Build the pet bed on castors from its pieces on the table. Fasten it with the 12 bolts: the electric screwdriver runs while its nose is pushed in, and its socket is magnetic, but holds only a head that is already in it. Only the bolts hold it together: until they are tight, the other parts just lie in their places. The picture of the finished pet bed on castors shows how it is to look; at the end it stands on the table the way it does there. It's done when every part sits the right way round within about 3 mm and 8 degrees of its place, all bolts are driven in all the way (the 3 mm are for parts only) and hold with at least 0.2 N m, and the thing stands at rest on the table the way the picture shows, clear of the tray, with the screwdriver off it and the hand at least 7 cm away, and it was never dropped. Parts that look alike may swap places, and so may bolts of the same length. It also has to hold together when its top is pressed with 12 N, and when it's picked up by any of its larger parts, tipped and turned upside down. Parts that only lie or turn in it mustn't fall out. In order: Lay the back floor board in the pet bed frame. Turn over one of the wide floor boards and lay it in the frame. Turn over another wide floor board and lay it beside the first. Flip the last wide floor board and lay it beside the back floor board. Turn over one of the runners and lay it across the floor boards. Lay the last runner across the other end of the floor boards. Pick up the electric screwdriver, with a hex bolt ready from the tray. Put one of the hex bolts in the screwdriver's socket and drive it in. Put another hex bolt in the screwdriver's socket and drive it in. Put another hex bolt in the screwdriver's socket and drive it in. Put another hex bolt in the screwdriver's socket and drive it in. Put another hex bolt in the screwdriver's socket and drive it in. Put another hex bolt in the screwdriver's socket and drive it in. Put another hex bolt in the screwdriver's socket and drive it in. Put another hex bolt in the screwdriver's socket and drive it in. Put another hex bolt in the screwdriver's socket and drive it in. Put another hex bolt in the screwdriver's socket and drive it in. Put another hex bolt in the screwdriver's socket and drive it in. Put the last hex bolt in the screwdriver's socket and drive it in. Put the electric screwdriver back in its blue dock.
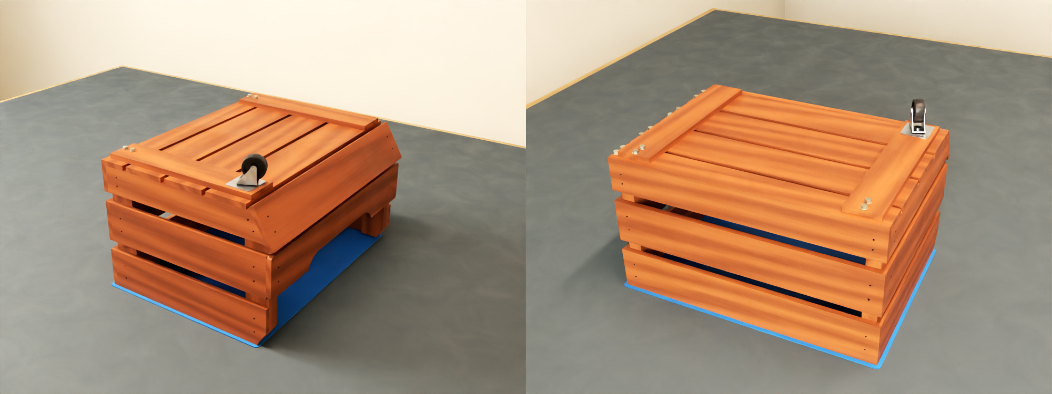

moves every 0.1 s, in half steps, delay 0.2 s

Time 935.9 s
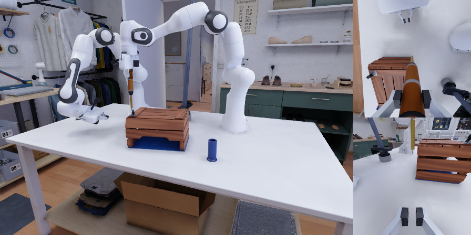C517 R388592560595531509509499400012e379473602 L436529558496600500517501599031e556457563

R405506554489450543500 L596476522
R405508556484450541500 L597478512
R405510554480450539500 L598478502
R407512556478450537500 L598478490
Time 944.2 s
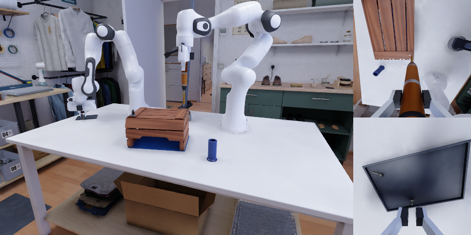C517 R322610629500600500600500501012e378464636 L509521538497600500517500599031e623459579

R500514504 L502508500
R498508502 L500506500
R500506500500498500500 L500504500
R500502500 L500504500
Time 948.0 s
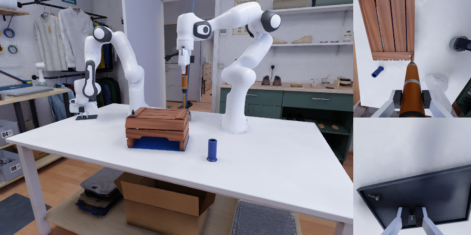C517 R322615635500600500600500501011e374467639 L509525538497600500517500599031e622459579

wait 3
R500496500
R500488500
R500480496
R499476486
R501480480500500500503
R501486478
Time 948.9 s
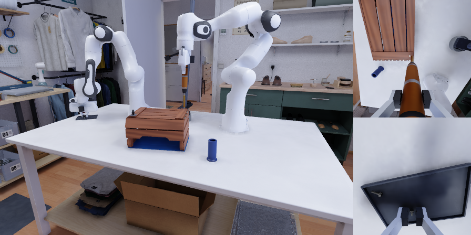C517 R322612634500600500600500501011e378464638 L509525538497600500517500599031e622459579

R501492484
R499496490500500500496
hold
hold
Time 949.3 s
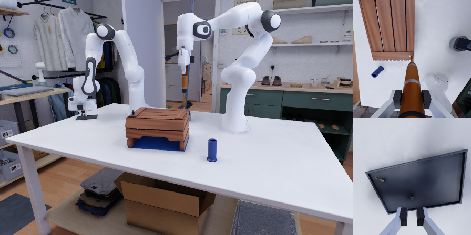C517 R322609630499600500600501501014e380463637 L509525538497600500517500599031e622459579

hold
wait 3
R502500500500500500503
hold
R500500500
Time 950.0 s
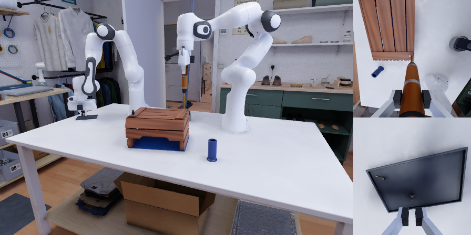C517 R322609630499600500600501501010e380463637 L509525538497600500517500599031e622459579

R498500500500500500496
hold
hold
hold
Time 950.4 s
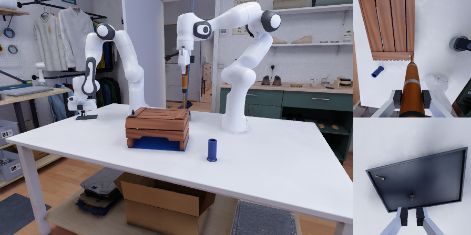C517 R322609630499600500600501501008e380463637 L509525538497600500517500599031e622459579

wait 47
R500506500 L500500500
R500516500500498500500 L500504500
R502522500 L500508500
R500520500500498500500 L500510500
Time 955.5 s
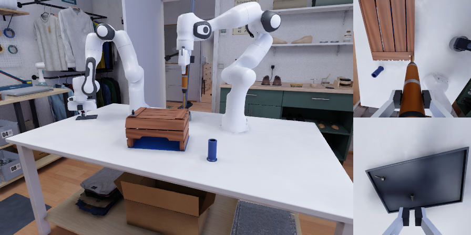C517 R322610630500600500600500502008e378464637 L509525538497600500517500599031e622459579

R498514500 L500510500
R500508498 L500512500
R500504498
R500502500
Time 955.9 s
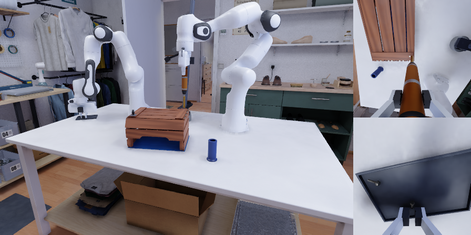C517 R322614630500600500600500503008e375466637 L509527538497600500517500599031e622458578

R500502500 L500508500
R500502500
R500502500
R500502500 L502508500
